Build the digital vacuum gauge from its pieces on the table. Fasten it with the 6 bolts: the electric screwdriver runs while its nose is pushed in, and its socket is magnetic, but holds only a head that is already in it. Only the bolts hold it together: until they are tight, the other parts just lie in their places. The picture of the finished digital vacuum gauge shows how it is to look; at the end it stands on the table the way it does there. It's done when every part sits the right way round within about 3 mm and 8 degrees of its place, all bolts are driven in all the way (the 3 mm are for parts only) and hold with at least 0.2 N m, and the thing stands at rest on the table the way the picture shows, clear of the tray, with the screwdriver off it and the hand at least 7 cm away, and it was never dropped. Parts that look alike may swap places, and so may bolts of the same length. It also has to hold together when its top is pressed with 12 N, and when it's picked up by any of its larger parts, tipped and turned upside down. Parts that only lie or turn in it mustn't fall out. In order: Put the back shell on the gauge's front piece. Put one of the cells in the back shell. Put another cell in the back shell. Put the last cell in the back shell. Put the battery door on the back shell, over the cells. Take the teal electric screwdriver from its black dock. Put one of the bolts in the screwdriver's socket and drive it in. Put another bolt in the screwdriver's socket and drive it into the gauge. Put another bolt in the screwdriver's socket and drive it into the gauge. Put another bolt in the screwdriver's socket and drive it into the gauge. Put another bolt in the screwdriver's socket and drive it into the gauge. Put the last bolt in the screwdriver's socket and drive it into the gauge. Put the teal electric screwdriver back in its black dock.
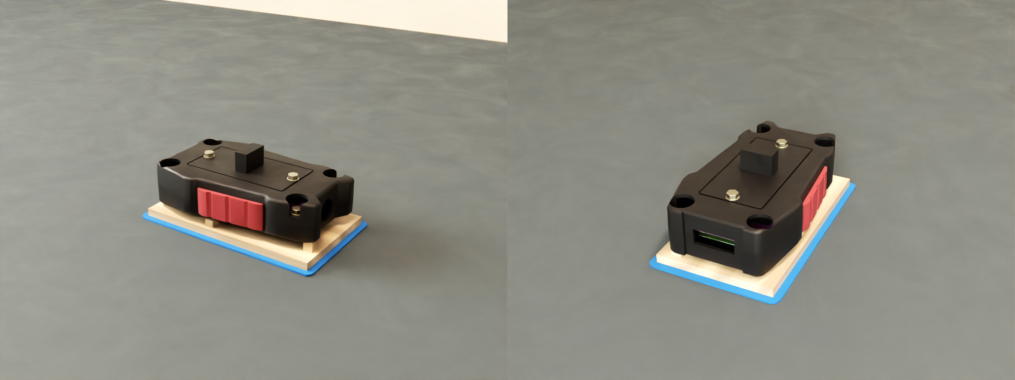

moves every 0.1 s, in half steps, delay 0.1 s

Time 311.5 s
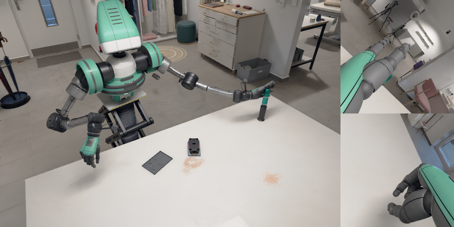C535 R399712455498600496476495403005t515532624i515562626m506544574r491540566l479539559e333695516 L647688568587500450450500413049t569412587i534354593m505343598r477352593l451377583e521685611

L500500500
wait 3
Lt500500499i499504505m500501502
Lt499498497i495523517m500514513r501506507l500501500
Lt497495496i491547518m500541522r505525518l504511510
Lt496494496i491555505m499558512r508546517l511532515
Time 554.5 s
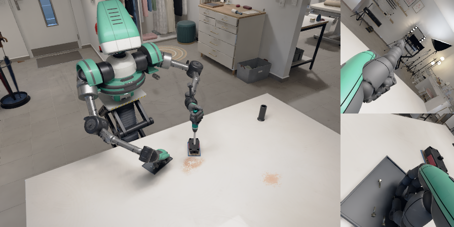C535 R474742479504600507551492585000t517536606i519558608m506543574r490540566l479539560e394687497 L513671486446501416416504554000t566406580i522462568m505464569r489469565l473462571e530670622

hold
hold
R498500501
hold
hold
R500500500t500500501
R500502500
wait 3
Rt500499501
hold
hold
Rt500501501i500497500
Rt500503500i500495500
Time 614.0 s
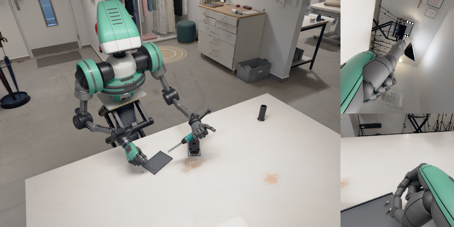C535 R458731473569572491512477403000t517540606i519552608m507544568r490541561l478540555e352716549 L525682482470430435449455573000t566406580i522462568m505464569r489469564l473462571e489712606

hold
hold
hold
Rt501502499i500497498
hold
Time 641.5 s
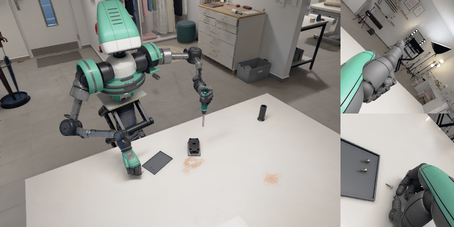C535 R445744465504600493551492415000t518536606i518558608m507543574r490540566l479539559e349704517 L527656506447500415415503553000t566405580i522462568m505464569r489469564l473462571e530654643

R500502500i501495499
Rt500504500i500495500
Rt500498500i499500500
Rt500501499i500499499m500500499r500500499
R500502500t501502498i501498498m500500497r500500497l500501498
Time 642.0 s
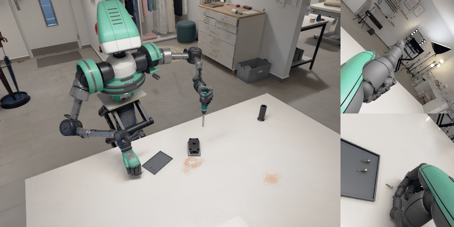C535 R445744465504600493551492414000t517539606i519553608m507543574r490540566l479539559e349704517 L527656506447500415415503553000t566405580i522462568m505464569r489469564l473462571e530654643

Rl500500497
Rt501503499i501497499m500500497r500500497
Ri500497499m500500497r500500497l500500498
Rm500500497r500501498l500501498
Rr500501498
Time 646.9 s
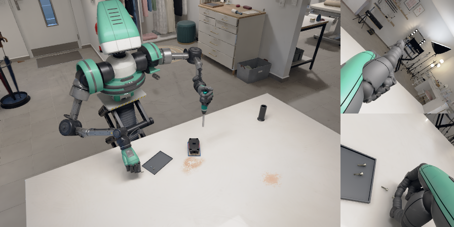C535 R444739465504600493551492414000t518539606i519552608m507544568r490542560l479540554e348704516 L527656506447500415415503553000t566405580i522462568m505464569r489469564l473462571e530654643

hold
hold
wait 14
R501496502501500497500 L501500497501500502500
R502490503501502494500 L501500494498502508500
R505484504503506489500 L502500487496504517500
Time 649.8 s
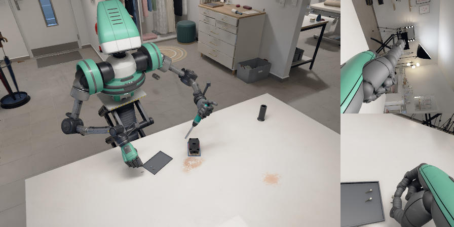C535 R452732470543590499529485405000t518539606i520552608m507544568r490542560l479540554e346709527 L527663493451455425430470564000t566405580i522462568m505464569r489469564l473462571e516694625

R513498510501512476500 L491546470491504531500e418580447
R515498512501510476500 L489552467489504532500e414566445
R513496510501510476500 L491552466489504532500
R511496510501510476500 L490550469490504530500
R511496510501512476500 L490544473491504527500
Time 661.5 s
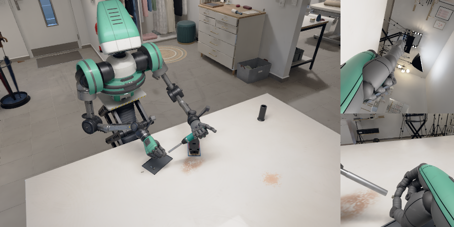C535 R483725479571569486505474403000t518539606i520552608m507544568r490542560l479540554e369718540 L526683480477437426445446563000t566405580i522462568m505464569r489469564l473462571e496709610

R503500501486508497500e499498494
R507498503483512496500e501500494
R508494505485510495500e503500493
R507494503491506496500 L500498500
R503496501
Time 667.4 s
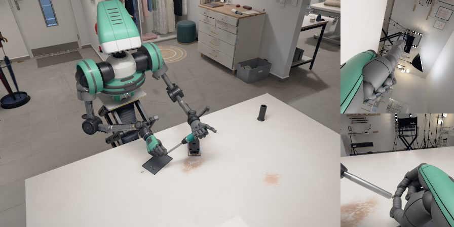C535 R485724479572564472497463407000t518539606i519552608m507544568r490542560l479540554e370718539 L526683480477437426445446563000t566405580i522462568m505464569r489469564l473462571e497709610

R501498502m500500498l500500499
Rt501504498r500500498
R504498502m500500498l500501498
Rr500501498
R501498502t500504498i500496497
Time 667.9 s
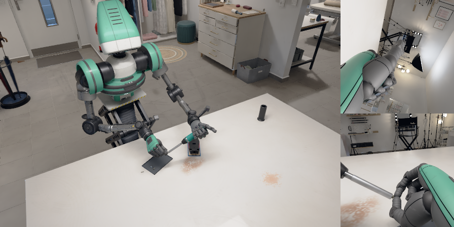C535 R485724479571564472497463407000t518539606i520552608m507544565r490542558l478541553e370718539 L526683480477437426445446563000t566405580i522462568m505464569r489469564l473462571e497709610

hold
hold
R498498501
hold
R501500502
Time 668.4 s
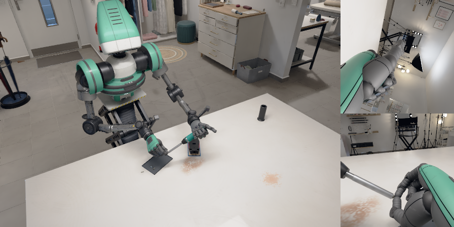C535 R485724480572564472497463407000t518539606i519552608m507544565r490543557l478541552e370718539 L526683480477437426445446563000t566405580i522462568m505464569r489469564l473462571e497709610

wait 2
R501498502
hold
R500498500
R498496501
hold
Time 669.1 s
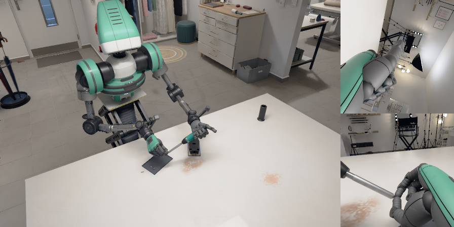C535 R486724480572564472497463407000t518539606i519552608m507544565r490543557l478541552e371718539 L527683480477437426445446563000t566405580i522462568m505464569r489469564l473462570e497709610

hold
R501498502
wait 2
R499498498
R496500498
R492504498
R490506499
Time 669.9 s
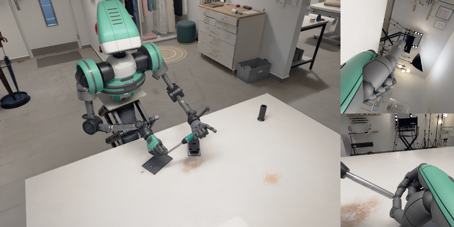C535 R485724480572564472497463407000t518539606i519552608m507544565r490543557l478541552e370718539 L526683480477437426445446563000t566405580i522462568m505464569r489469564l473462570e497709610

R487506498
R490506499
R493504500
hold
hold
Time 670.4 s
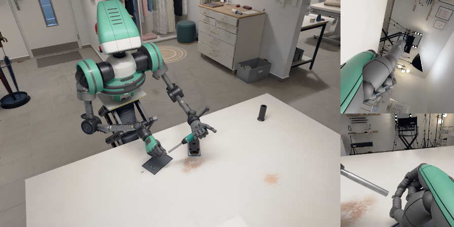C535 R483725479572564472497463407000t518539606i519552608m507544565r490543557l478541552e368718539 L526683480477437426445446563000t566405580i522462568m505464569r489469564l473462570e497709610

R500500500
hold
hold
hold
hold
R498500501
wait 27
Rt500504498
hold
hold
hold
hold
hold
hold
hold
hold
hold
hold
hold
hold
hold
hold
R501498502497500499500
R504496502493500500500e500498496
R507494503490500499500
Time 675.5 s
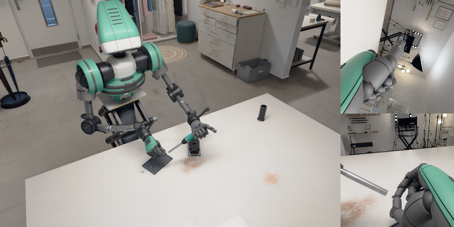C535 R483725479572564471497462408000t518539606i519552608m507544565r490543557l478541552e368718539 L526683480477437426445446563000t566405580i522462568m505464569r489469564l473462570e497709610

R506492501487500498500
R506494501490500499500
R504496500
R504496500
hold
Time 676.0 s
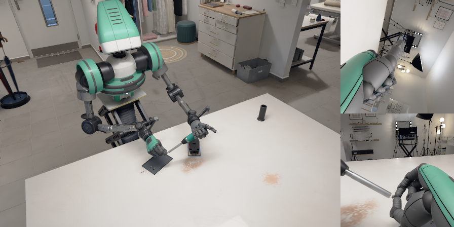C535 R485724479572561467497455411000t518539606i519552608m507544565r490543557l478541552e369718539 L526683480477437426445446563000t566405580i522462568m505464569r489469564l473462570e496709610

R501498502
hold
R500498500
hold
hold
Ri501496498
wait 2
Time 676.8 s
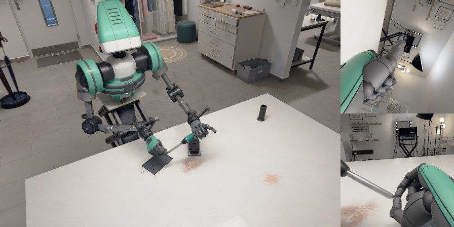C535 R485724479572561467497455411000t518539606i519552608m507544565r490543557l478541552e369718539 L526683480477437426445446563000t566405580i522462568m505464569r489469564l473462570e496709610

hold
hold
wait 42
R501498502
hold
R501498502
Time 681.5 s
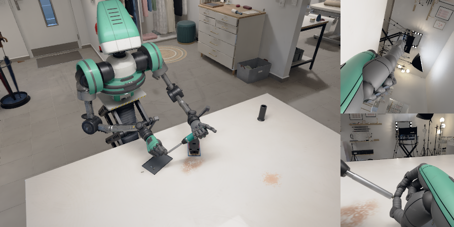C535 R485724479572561467497455411000t518539607i520552608m507544565r490543557l478541552e369718539 L526683480477437426445446563000t566405580i522462568m505464569r489469564l473462570e496709610

R501500502
hold
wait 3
R499498503
hold
hold
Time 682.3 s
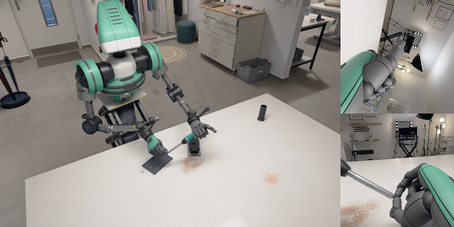C535 R485724480572561467497455411000t518539607i520552608m507544565r490543557l478541552e370718539 L526683480477437426445446563000t566405580i522462568m505464569r489469564l473462570e496709610

R501500502
hold
R500500500
hold
R499498498
hold
R500496500
R500498500
hold
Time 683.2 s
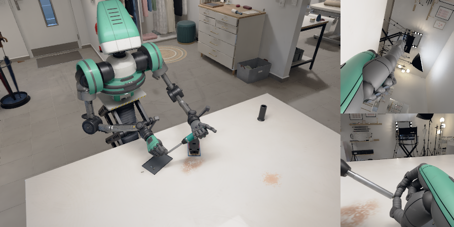C535 R485724479572561467497455411000t518539607i520552608m507544565r490543557l478541552e370718539 L526683480477437426445446563000t566405580i522462568m505464569r489469564l473462570e496709610

R500500500
R498500501
R496500500 L500498500501500502500
R493502500
R490506499
R489508497
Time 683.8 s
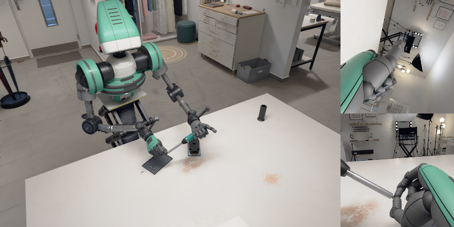C535 R485724479572561467497455411000t518539607i520552608m507544565r490543557l478541552e369718540 L527683480477437426445445563000t566405580i522462568m505464569r489469564l473462570e497709610

R489506497
R489504497
hold
R498502501
hold
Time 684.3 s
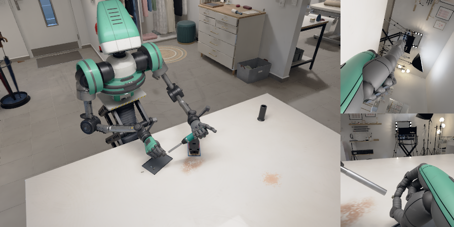C535 R482726479572561467497455411000t518539607i520552608m507544565r490543557l478541552e367718540 L527683480477437426445445563000t566405580i522462568m505464569r489469564l473462570e497709610

hold
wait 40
Rt501504498
hold
hold
hold
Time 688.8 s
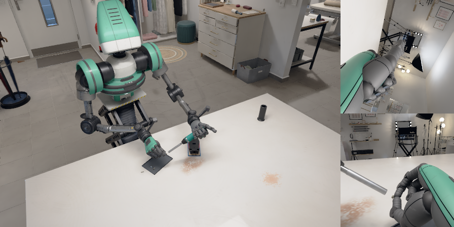C535 R483726479572561467497455411000t518539607i520552608m507544565r490543557l478541552e367718540 L527683480477437426445445563000t566405580i522462568m505464569r489469564l473462570e497709610

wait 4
R500498500
R503496501
R506492501
R507492503
R507492503
R506494501
R504494502
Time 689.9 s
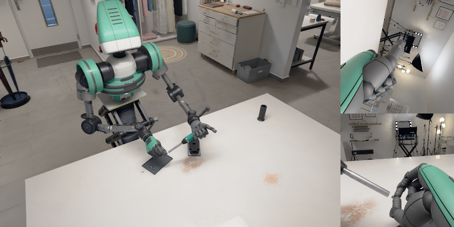C535 R484724479572561467497455411000t518539607i520552608m507544565r490543557l478541552e369718540 L527683480477437426445445563000t566405580i522462568m505464569r489469564l473462570e497709610

hold
R502496503
hold
hold
hold
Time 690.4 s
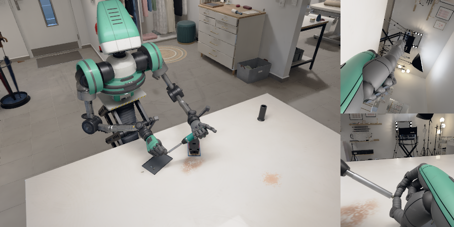C535 R485724480572561467497455411000t518539607i520552608m507544565r490543557l478541552e369718540 L527683480477437426445445563000t566405580i522462568m505464569r489469564l473462570e497709610

hold
hold
hold
hold
hold
hold
hold
hold
hold
hold
hold
hold
hold
hold
hold
R500498500
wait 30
R500500500499500498500
R502498499494502499500e500498493
R503498501492504498500
R503496501e503500493
hold
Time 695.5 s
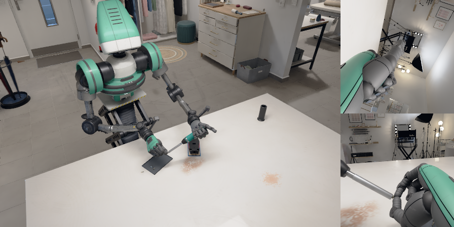C535 R485724479572559463495452412000t518539607i520552608m507544565r490543557l478541552e370718539 L527683480477437426445445563000t566405580i522462568m505464569r489469564l473462570e497709610

hold
hold
hold
R501498502
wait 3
R500498500
hold
R499498498
R500496500
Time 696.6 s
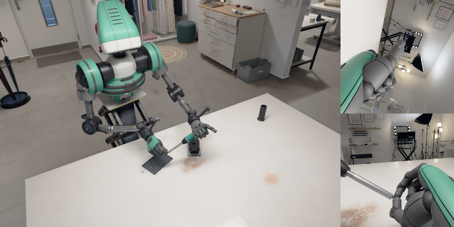C535 R485724479572559463495452412000t518539607i520552608m507544565r490543557l478541552e370718539 L527683480477437426445445563000t566405580i522462568m505464569r489469564l473462570e497708610

hold
R502498503
hold
hold
R502498499
hold
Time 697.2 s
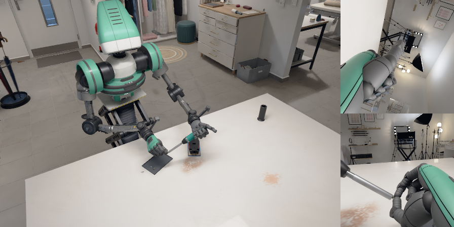C535 R485723479572559463495452413000t518539607i519552608m507544565r490543557l478541552e370718539 L527683480477437426445445563000t566405580i522462568m505464569r489469564l473462570e498708611

R500498500
R497502502
R493504500
R490504499
R489506497
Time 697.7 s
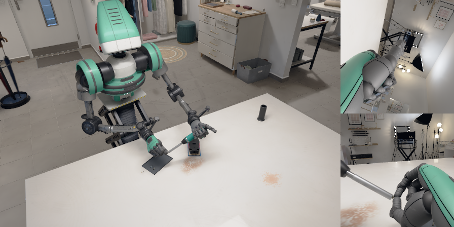C535 R485724479572559463495452413000t518539607i520552608m507544565r490543557l478541552e369718539 L526683480477437426445445563000t566405580i522462568m505464569r489469564l473462570e497709610

R490506499
R491504501
hold
R498502501
hold
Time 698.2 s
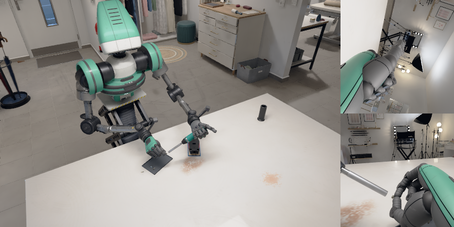C535 R483725479572559463495452413000t518539607i520552608m507544565r490543557l478541552e367718539 L526683480477437426445445563000t566405580i522462568m505464569r489469564l473462570e497709610

R500500500
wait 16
Rt500504498
hold
hold
hold
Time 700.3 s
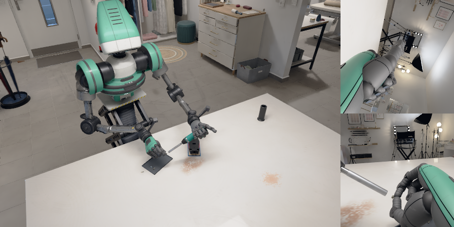C535 R483725479572559463495452413000t518539607i520552608m507544565r490543557l478541552e367718539 L527683480477437426445445563000t566405580i522462568m505464569r489469564l473462570e497709610

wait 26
R501498502
R503496501
R506496501
R506494501
R507494503
hold
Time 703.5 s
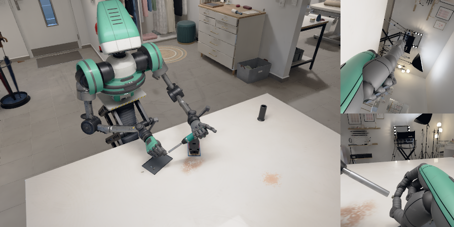C535 R484724479572559463495452413000t518539607i520552608m507544565r490543557l478541552e368718539 L527683480477437426445445563000t566405580i522462568m505464569r489469564l473462570e497709610

R504498502
R503498501
hold
hold
hold
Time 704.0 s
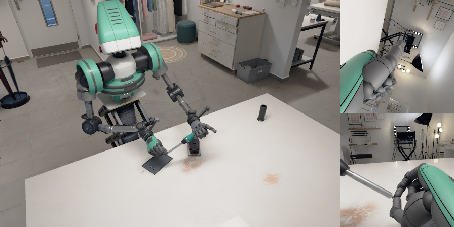C535 R485724479572559463495452413000t518539607i520552608m507544565r490543557l478541552e369718539 L527683480477437426445445563000t566405580i522462568m505464569r489469564l473462570e497709610

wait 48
R501498502
R501496502
R502494503
hold
hold
R501498502
hold
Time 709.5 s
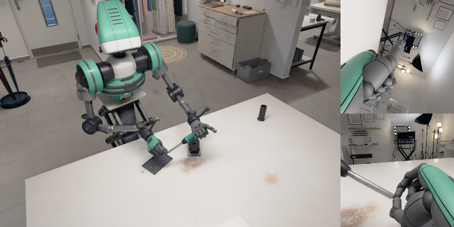C535 R485723479572559463495452412000t518539607i520552608m507544565r490543557l478541552e370718539 L527683480477437426445445563000t566405580i522462568m505464569r489469564l473462570e497709610

R500500500
R499500498
R496498498
hold
R497498502
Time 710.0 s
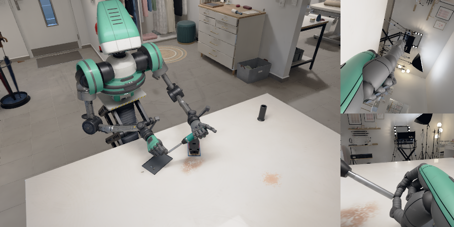C535 R485723479572559463495452412000t518539607i520552608m507544565r490543557l478541552e370718539 L526683480477437426445445563000t566405580i522462568m505464569r489469564l473462570e497709610

hold
R499498503
hold
R501500502
R502500499
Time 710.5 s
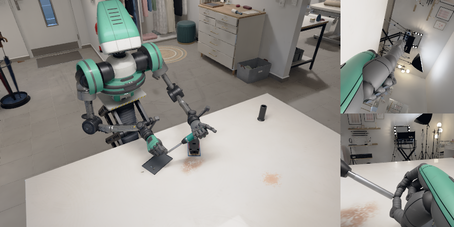C535 R485723480572559463495452413000t518539607i520552608m507544565r490543557l478541552e370718539 L527683480477437426445445563000t566405580i522462568m505464569r489469564l473462570e497709610

R502498499
hold
R498496501
hold
Rt501504498
hold
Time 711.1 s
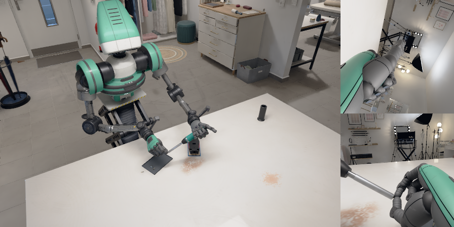C535 R485723479572559463495452413000t518539607i520552608m507544565r490543557l478541552e370718539 L527683480477437426445445563000t566405580i522462568m505464569r489469564l473462570e497709610

R498500501
R496502500
R493506500
R489508497
R487508498e488498496
R490506499
Rt500504498
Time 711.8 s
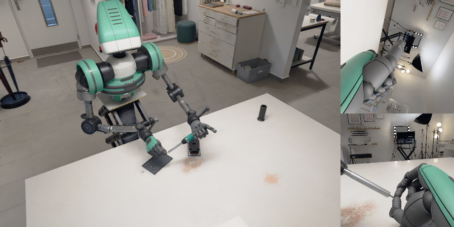C535 R483725479572559463495452413000t518540606i520550607m507544565r490543557l478541552e367718539 L527683480477437426445445563000t566405580i522462568m505464569r489469564l473462570e497709610

Rt500504498i500497498 Lr500498495
hold
hold
Rt500504498 Lm500498495
hold
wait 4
